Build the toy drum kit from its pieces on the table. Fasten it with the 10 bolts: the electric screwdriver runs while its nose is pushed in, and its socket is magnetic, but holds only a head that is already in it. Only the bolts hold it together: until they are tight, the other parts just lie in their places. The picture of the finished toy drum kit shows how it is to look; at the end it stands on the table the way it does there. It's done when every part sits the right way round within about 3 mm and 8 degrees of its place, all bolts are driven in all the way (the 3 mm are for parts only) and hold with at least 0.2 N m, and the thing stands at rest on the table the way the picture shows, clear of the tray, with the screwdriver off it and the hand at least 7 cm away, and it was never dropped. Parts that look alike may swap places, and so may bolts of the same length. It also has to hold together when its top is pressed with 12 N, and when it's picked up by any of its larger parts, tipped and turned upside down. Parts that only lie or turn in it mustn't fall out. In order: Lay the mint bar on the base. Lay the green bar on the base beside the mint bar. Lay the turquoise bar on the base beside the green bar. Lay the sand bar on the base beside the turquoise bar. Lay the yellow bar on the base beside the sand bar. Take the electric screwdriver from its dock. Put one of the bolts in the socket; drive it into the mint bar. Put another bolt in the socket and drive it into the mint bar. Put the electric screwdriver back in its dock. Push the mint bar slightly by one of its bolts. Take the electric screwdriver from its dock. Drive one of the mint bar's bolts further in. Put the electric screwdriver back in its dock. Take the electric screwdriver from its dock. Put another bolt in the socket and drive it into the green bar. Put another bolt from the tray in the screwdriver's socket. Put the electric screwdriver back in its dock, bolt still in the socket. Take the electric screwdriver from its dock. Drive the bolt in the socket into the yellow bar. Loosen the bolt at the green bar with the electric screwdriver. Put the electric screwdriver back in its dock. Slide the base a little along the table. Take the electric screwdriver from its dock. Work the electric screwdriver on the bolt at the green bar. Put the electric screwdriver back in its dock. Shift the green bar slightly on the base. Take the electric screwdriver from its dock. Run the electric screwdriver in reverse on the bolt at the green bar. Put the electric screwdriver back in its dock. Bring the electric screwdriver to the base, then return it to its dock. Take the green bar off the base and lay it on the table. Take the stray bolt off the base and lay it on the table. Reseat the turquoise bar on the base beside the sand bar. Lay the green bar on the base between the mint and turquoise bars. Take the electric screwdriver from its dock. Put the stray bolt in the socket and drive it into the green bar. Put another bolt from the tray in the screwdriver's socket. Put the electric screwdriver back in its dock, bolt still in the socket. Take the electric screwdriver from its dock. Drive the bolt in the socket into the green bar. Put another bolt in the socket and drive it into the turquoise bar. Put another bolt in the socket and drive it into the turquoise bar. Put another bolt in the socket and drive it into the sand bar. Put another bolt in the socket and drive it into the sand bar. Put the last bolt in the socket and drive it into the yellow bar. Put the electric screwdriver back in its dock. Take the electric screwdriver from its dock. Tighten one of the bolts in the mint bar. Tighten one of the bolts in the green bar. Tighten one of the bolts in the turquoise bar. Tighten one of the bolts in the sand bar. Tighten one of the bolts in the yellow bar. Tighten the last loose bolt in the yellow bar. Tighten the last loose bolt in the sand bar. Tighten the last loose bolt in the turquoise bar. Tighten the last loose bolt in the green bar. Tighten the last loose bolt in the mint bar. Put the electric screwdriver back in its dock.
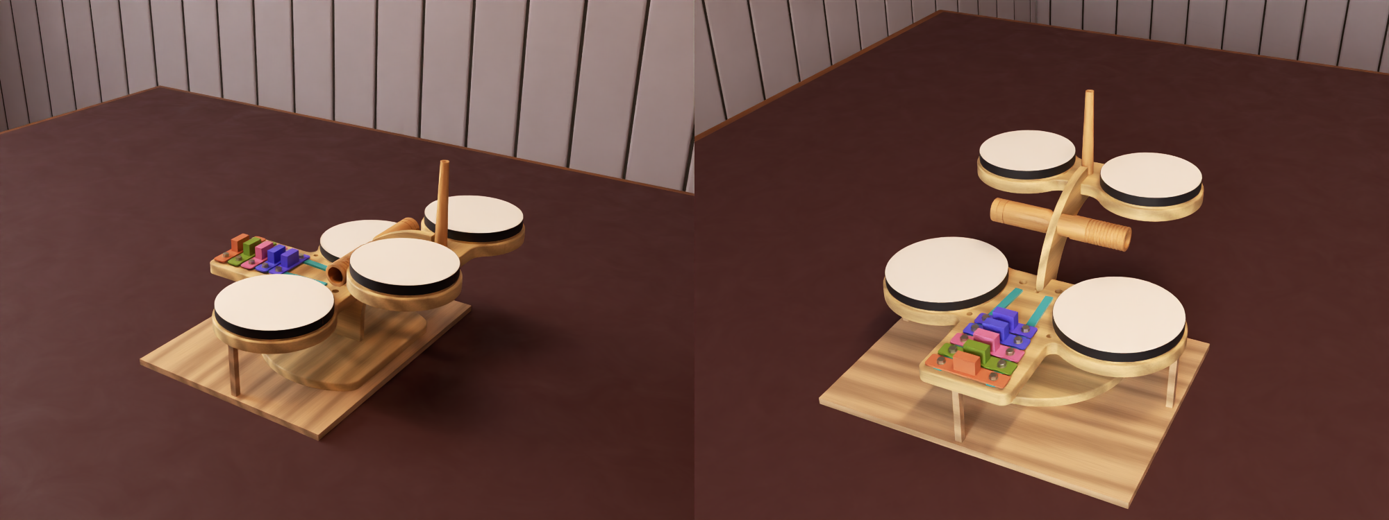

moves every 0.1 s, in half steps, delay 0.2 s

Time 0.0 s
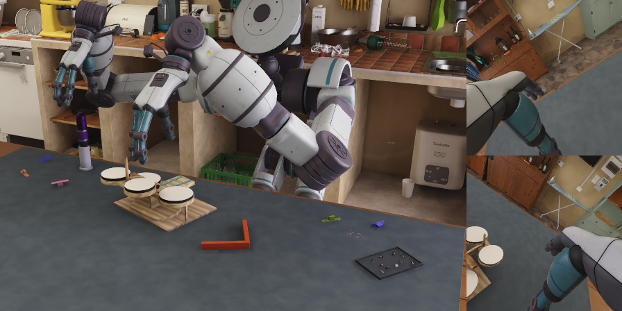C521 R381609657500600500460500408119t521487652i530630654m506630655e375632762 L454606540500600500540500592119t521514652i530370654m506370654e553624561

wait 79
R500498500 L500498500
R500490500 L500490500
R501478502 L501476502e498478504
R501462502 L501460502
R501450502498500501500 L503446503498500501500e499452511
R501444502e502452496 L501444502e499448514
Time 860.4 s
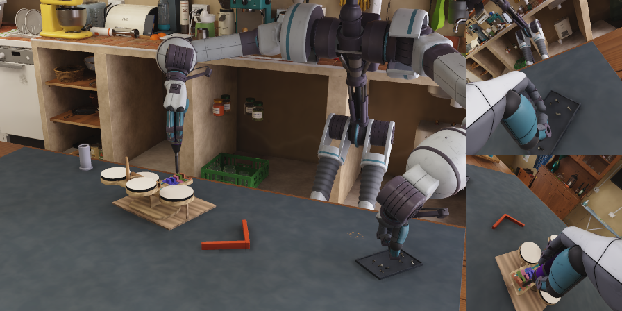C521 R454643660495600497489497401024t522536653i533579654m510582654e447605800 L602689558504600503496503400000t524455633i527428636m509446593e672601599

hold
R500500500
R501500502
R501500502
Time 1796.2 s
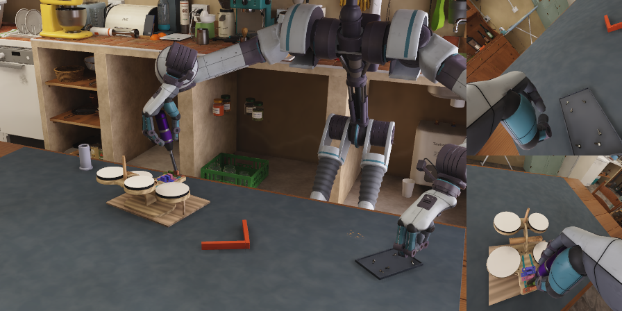C521 R447644656525597500406524475025t523536653i533581654m509582653e446622772 L609678541500600500578500562000t524456634i527428636m509446593e719626626

R500506500
R503512501
R504516502
R504512502
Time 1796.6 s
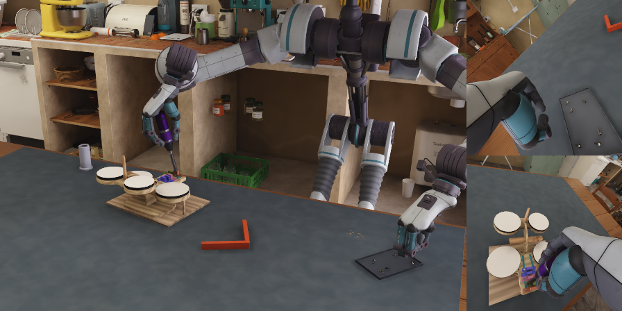C521 R447645656525597500406524475025t522536653i533581654m509582653e446623772 L609678541500600500578500562000t524456634i527428636m509446593e719626626

R503506501
R502502499
hold
hold
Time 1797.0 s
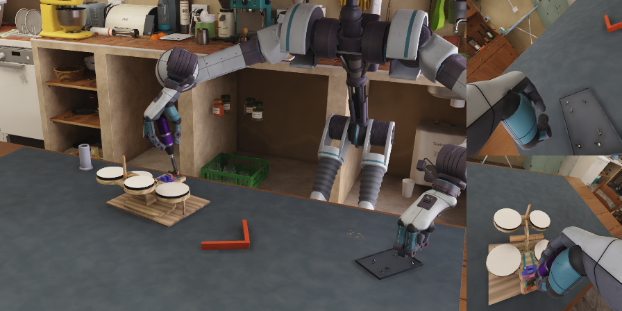C521 R447647657525597500406524475025t522536653i533581654m509582653e446623773 L609678541500600500578500562000t524456634i527428636m509446593e719626626

hold
hold
Rt502526491
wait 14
R498498501
R497498502
R497498502
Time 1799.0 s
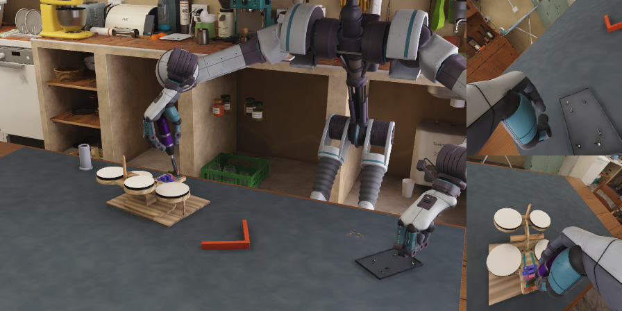C521 R447648656525597500406524475025t522536653i533581654m509582653e446623773 L609678541500600500578500563000t524456634i527428636m509446593e719626626

hold
hold
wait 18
R500498504
R500498507
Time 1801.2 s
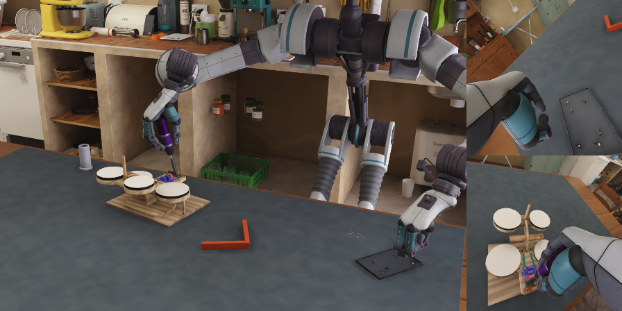C521 R447648657525597500406524475025t522536653i533581654m509582653e446623773 L609678541500600500578500563000t524456634i527428636m509446593e719626626

hold
hold
hold
hold
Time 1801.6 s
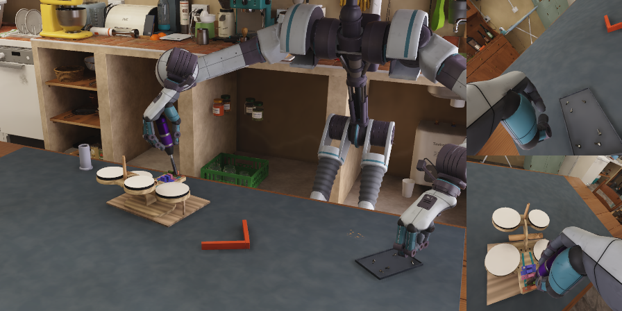C521 R447648658525597500406524475025t522536653i533581654m509582653e446623774 L609678541500600500578500562000t524456634i527428636m509446593e719626626

hold
hold
hold
hold
hold
Ri498488496
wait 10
R501498502
R500500504
R500500504
R502500503
R501500502
R500502500
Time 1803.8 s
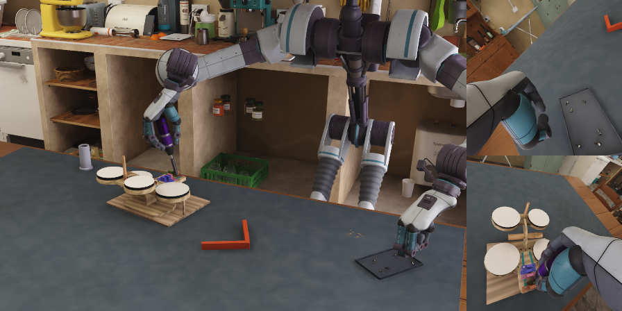C521 R447648658525597500406524475025t522536653i533581654m509582653e446623775 L609678541500600500578500562000t524456634i527428636m509446593e719626626

R500502500499494498500
R502502499496482500500
R500500500493472500500
R498500501493466500500
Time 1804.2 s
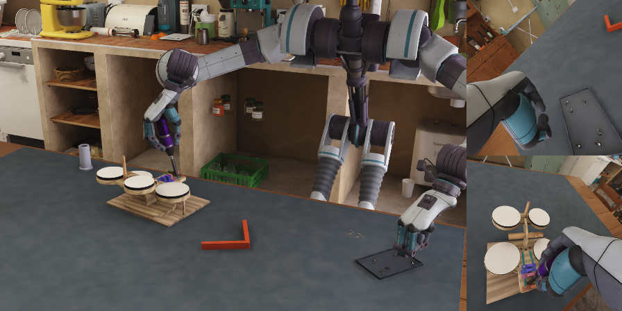C521 R447649658525597500408524469025t522536653i533581654m509582653e446622777 L609678540500600500578500562000t524456634i527428636m509446593e719626626

R498500501491466501500
R498502501491466501500
R498502501492466498500
R497504499492466498500
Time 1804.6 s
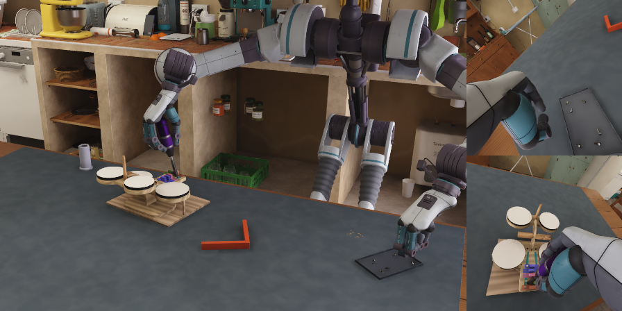C521 R447650658525597501417522449025t522536653i533581654m509582653e446618784 L609678541500600500578500562000t524456634i527428636m509446593e719626626

R496502498491466501500
R498502497491466501500m500487495
R499502498492466498500
R499502498492466498500
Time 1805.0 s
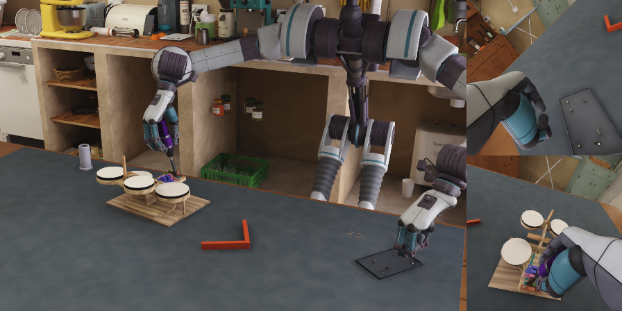C521 R447650658524597503434518427025t522536653i533581654m509582653e446614790 L609678541500600500578500562000t524456634i527428636m509446593e719626626

R499502498491466501500
R499502498491466501500
R499502498492466498500
R497500499492466498500
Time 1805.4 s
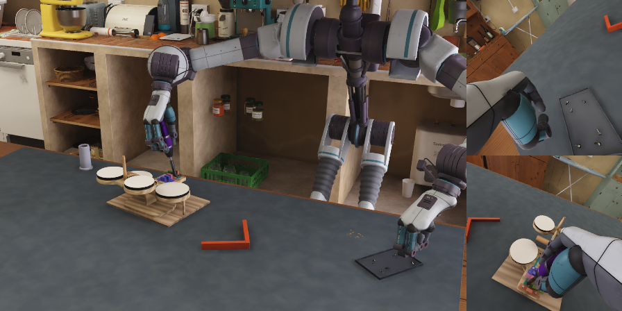C521 R446650658524597503452515414025t522536653i533581654m509582653e446612793 L609678541500600500578500562000t524456634i527428636m509446593e719626626

R497500499493466500500
R499502498493466500500
R501500497492468498500
R498500497492468498500
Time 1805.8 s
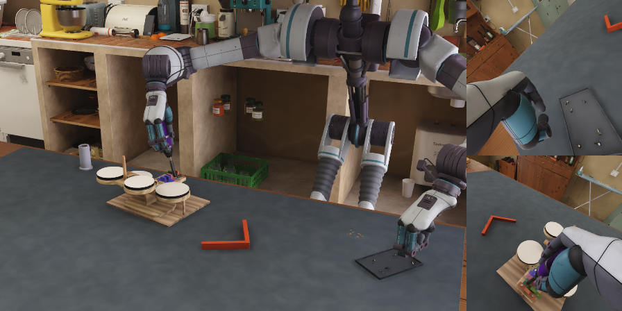C521 R446650658523597504475510404025t522536653i533581654m510582653e447613793 L609678541500600500578500563000t524456634i527428636m509446593e719626626

R498500497493466500500
R501500497493466500500
R502500499493466500500
R502500499493466500500t501527491i499489497
